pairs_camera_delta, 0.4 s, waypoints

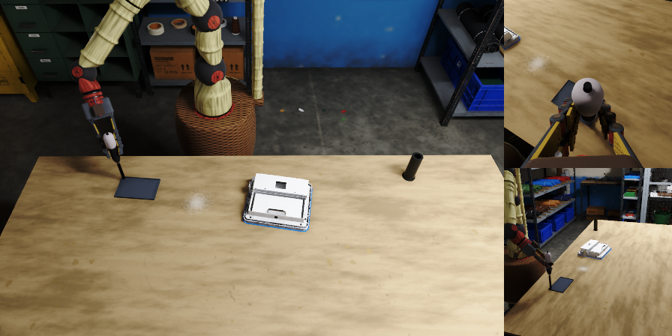R -479 -60 1357, 29 93 21, -88 34 -33, 29. Base. Camera 1893, 0 -66 -75

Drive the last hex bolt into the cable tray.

position x=+11 y=+5 z=-14 rotation rx=+4.5 ry=-2.9 rz=+2.3 grip=-29 | base forward=+0 left=-1 turn_left=+0.0
